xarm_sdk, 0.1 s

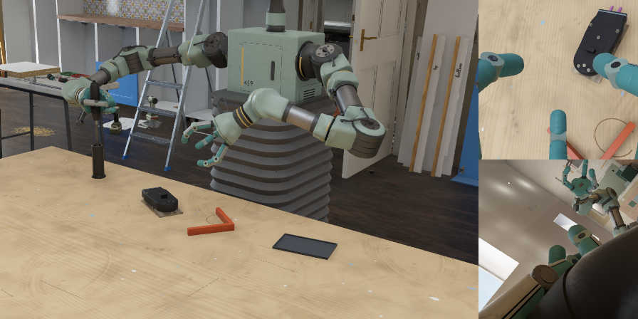R 435 -361 260, 24 97 0, -97 24 0, 25, tips 0 27 135, 13 12 155, -15 8 155. L 482 54 206, 38 -70 -60, -89 -45 -3, 70, tips 0 43 146, 37 -21 145, -37 -22 145. Base. Camera 1760 1157 689, -77 -57 -29, -60 80 3
right.set_servo_cartesian([434.5, -361.4, 260.0, -70.1, 89.9, 5.8])
right.set_gripper_position(151)
right.move_thumb(0.0, 27.1, 134.5)
right.move_index(13.0, 12.4, 155.4)
right.move_middle(-15.2, 7.6, 155.2)
left.set_servo_cartesian([481.8, 54.2, 205.7, -176.9, -52.9, -65.7])
left.set_gripper_position(419)
left.move_thumb(0.0, 43.3, 145.7)
left.move_index(36.9, -21.5, 144.9)
left.move_middle(-37.2, -21.5, 145.1)
base.move(0.0, 0.0, 0.0)

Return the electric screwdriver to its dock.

right.set_servo_cartesian([433.8, -360.8, 216.5, -167.1, 89.6, -91.2])
right.set_gripper_position(172)
right.move_thumb(8.0, 35.2, 127.5)
right.move_index(13.0, 9.3, 154.9)
right.move_middle(-15.9, 4.6, 154.9)
left.set_servo_cartesian([481.5, 54.4, 205.8, -176.9, -52.9, -65.7])
left.set_gripper_position(415)
left.move_thumb(0.0, 43.0, 145.4)
left.move_index(36.9, -21.3, 145.0)
left.move_middle(-37.1, -21.6, 145.2)
base.move(0.0, 0.1, 0.0)
